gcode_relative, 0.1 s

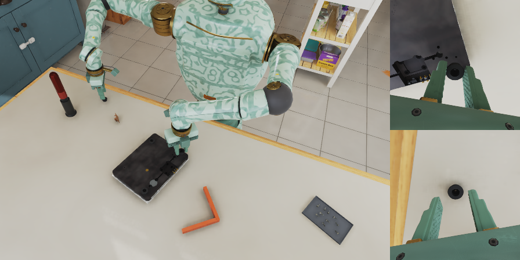R 331 -458 805, 0 0 -100, 86 50 0, 38. L 485 7 831, 0 0 -100, -71 71 0, 24. Base. Camera 1014 247 1671, -59 -21 -78, -39 92 4

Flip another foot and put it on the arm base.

T2 G91 G1 X-1.6 Y-1.5 Z-2.6 A0.0 B0.0 C0.0 S21.5
